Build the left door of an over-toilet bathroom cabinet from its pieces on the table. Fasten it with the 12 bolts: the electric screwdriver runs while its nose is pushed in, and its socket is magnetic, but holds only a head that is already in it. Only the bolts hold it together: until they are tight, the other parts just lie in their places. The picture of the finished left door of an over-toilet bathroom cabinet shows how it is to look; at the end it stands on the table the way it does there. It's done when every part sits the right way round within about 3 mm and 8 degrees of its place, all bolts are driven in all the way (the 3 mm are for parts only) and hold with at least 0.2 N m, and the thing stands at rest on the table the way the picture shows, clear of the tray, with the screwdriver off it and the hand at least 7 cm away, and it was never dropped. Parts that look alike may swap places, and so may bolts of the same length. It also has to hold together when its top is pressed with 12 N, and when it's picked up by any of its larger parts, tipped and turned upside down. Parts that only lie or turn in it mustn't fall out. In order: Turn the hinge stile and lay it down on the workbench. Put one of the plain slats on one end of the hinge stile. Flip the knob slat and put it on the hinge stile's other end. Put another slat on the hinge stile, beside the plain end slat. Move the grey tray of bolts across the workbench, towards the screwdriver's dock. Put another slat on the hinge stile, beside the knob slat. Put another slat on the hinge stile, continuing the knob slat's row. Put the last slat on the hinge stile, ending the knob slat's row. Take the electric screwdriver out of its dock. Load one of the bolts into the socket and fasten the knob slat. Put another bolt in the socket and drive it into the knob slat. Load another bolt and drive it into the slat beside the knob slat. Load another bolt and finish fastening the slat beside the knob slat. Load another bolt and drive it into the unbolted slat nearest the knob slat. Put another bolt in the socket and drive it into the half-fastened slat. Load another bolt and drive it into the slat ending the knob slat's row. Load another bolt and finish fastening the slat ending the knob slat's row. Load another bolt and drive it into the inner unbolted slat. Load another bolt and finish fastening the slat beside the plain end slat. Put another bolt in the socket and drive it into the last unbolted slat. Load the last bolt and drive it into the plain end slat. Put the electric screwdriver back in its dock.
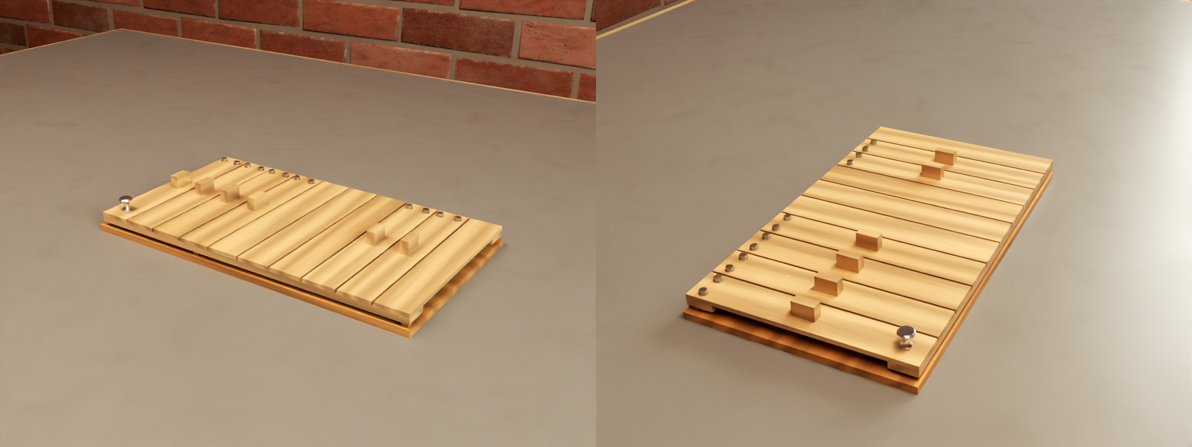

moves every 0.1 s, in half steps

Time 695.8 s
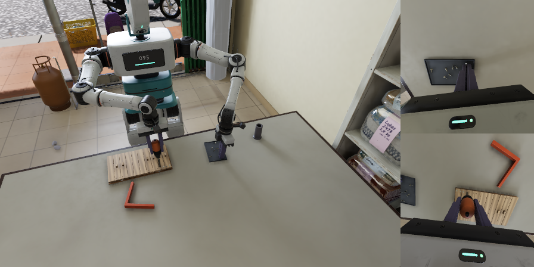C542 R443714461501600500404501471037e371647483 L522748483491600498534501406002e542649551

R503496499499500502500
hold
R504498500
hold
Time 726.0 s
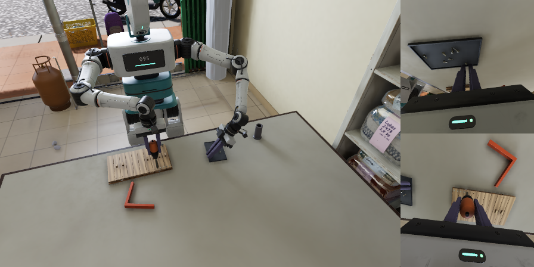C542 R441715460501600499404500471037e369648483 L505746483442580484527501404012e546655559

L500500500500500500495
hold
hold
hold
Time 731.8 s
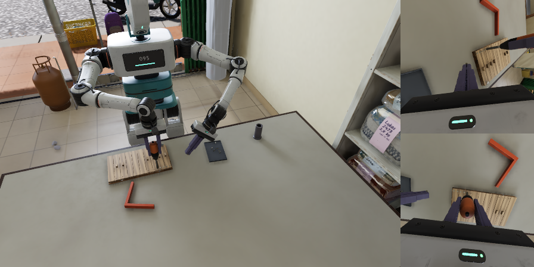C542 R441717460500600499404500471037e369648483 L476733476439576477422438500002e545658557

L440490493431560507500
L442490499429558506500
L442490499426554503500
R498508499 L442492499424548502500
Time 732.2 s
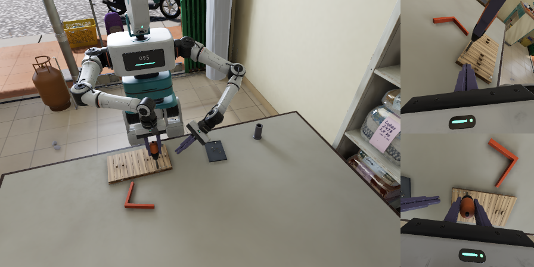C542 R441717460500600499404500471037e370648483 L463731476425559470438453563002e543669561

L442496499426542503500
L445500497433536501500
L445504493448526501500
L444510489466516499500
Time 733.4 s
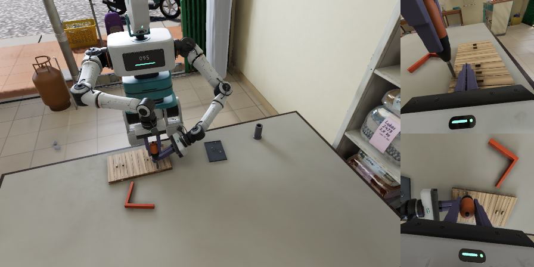C542 R441717460500600500404500471037e369648483 L434739470414540466463499593002e526691554

R500510500
hold
hold
hold
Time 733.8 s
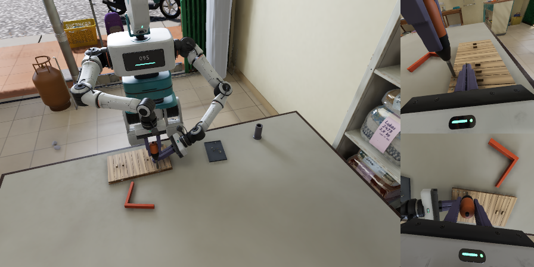C542 R441717460500600499404500471037e369649483 L434740470415540466463499593002e526691555

hold
hold
hold
hold
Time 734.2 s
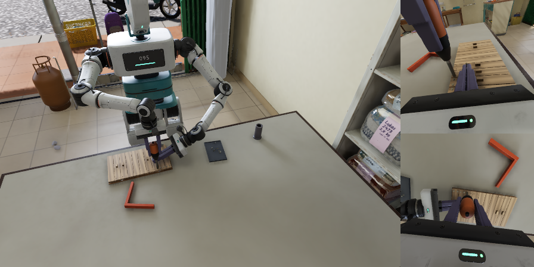C542 R441717460500600499404500471037e369649483 L434740470415540466463499593002e526691555

hold
hold
L500504500
L498506499
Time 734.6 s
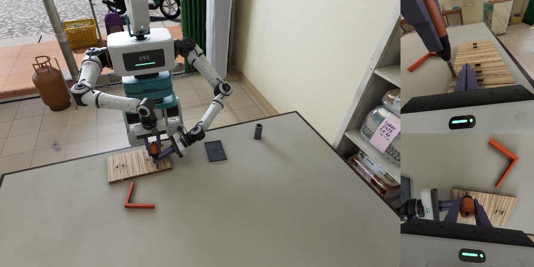C542 R441717460500600499404500471037e369649483 L434740470415540466463499593002e526691555

L499508497
L501508498
L500506500
L500504500
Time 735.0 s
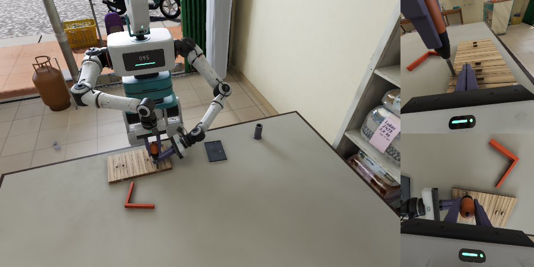C542 R441718460500600499404500471037e369649483 L434741470415540466463499593002e525692555

hold
hold
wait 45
R500504500
R500500500
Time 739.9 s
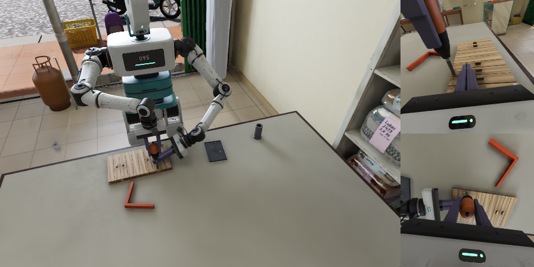C542 R441717460500600499404500471037e369648483 L434741470415539466463499593002e525692555

R500496500
R500490500
R500478500
R500460500
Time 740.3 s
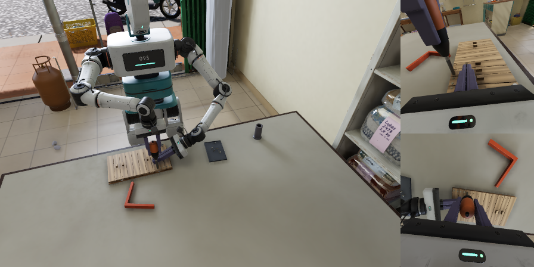C542 R441715460501600499404501471037e369647483 L434741470414539466463499593002e525692555

R502446501
R506436507500494500500 L500502500
R509430521500486500500 L500498500
R512436535500478500500 L504492501
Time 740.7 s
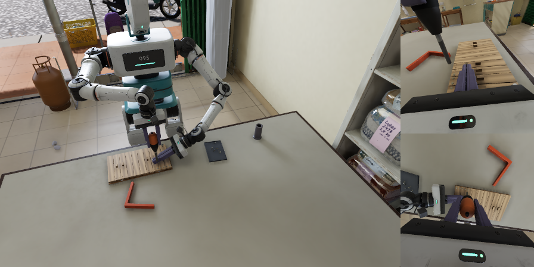C542 R442702462501600499406501466037e370641483 L434741470415540466463499593002e525692555

R518452546500470500500 L516482504496496505500
R518468546502470501500 L529480507494490510500
R514482536502480501500 L544482513494486515500
R509490521500490500500 L548484515493484517500
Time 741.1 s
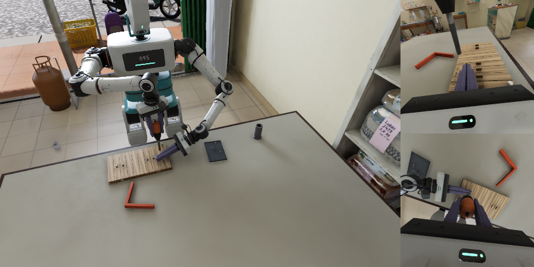C542 R445694471501600500414500449037e372637483 L440738471415533460457499590002e529693562

R504494510 L539486511492486514500
R502496505 L523490507494492510500
L511494504
L504496501
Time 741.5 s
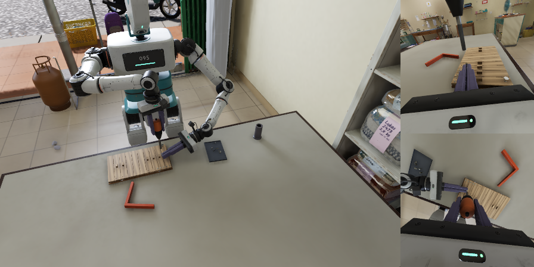C542 R446694472501600500415500447037e372637483 L446735473416525452451500587002e530696571

hold
hold
hold
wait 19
R500502500
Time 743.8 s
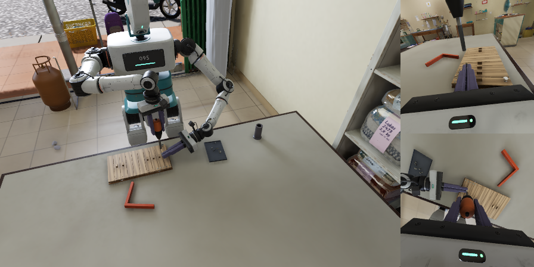C542 R446694472501600500415500447037e372637483 L446735473415525453451500587002e530696571

R500512500
R500524500
R500536500
R500538500
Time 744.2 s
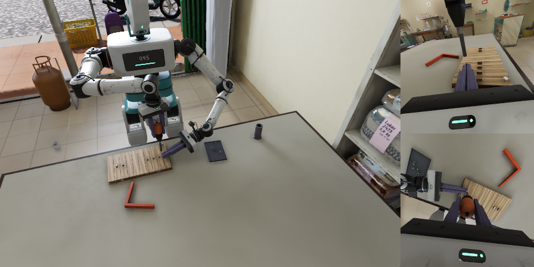C542 R446699472501600500415500447037e372640483 L446735473416525453451500587002e530696571

R502528501
R502516501 L500498500
R502508501
R500504500
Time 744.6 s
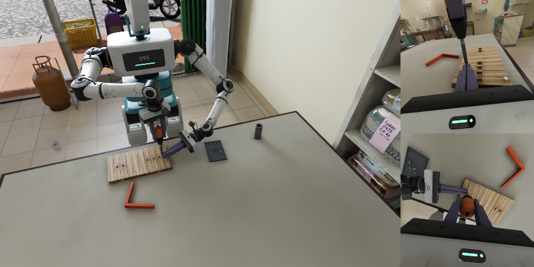C542 R446704472501600500415501447037e372642483 L446735473416525453451499587002e531696571

hold
hold
L498496499499500502500
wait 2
L499496502
R497500501
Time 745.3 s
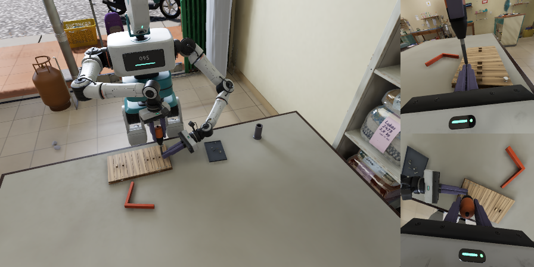C542 R446704472501600500415500447037e372642483 L446735473416525453451499587002e530696571

R496502499
hold
R499502497
R501502498500508500500
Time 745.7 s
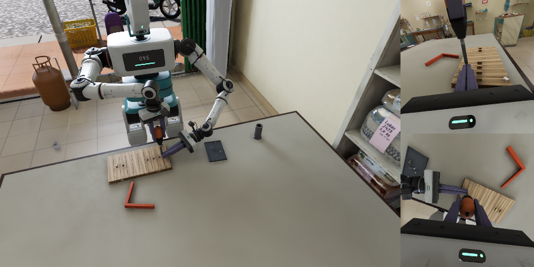C542 R446704472501600500415501447037e371642483 L446735473416525453451499587002e530696571

R502502501497522501500
R503500503497532501500 L500496500
R501500503500534500500
R499500502501534498500
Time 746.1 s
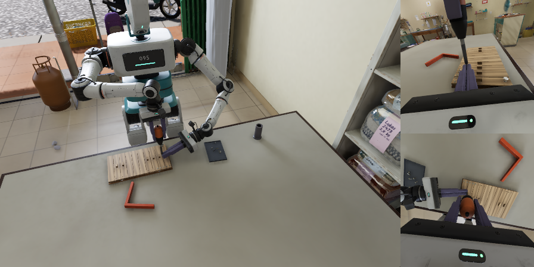C542 R446704472500600499407500463037e372642483 L446735473416525453451499587001e530696571

R497502501501534498500
R497502501500534500500
R498502499500534500500
R500500500500534500500
